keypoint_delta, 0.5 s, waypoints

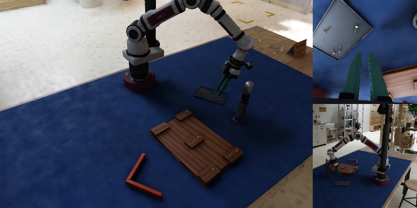R 295 664 868, -30 95 -7, 18 -2 -98, 12. Camera 741, 0 65 76, 100 -1 0

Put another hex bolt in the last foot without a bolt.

R509542516511501521498503520
